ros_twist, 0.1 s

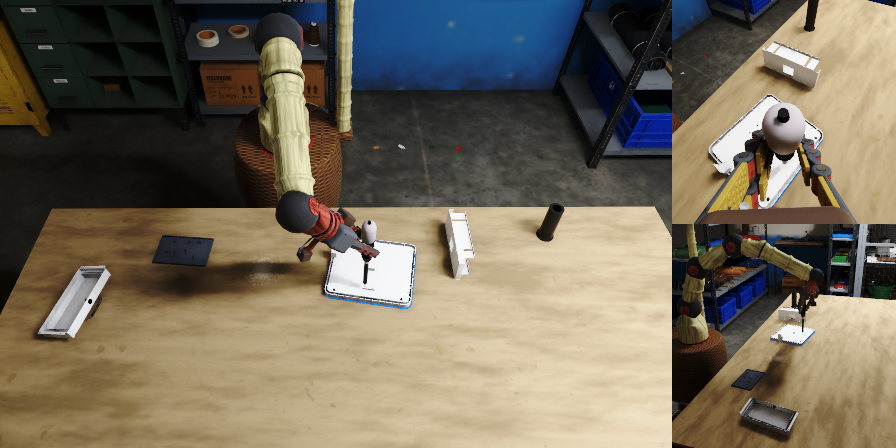R 603 242 944, -33 53 -78, 84 55 2, 29. Base. Camera 1373 171 1893, -66 0 -75, 0 100 0

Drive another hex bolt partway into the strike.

twist: {linear: {x: -0.009, y: 0.000, z: -0.021}, angular: {x: 0.00, y: 0.00, z: 0.00}}
gripper: {position: 0.000}
cmd_vel: {linear: {x: 0.000, y: 0.000}, angular: {z: 0.00}}
